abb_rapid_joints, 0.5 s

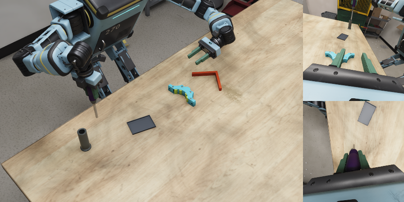R joints 125 69 -70 93 98 -113 102, 479 -444 268, -2 9 -100, 97 26 0, 29. L joints 82 42 -51 88 131 -70 106, 524 111 153, -17 -95 -27, -98 18 0, 50. Torso joints 356. Base. Camera 1423 -960 1251, -54 47 -70, 68 73 -4
T_ROB_R: MoveAbsJ [124.9,69.0,-69.6,93.2,98.4,-113.1,102.0], vmax, fine, tool0;
T_ROB_R: g_MoveTo 29.2;
T_ROB_L: MoveAbsJ [81.9,41.8,-50.7,87.6,131.0,-70.3,105.5], vmax, fine, tool0;
T_ROB_L: g_MoveTo 50.3;
Set_torso [355.9];
Set_base [0.0,0.0,0.0];

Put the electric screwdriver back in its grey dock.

T_ROB_R: MoveAbsJ [122.9,72.9,-68.8,84.8,93.5,-113.4,88.5], vmax, fine, tool0;
T_ROB_R: g_MoveTo 0.0;
T_ROB_L: MoveAbsJ [81.9,41.7,-50.7,87.4,131.1,-70.5,105.4], vmax, fine, tool0;
Set_base [-0.2,-0.1,0.0];
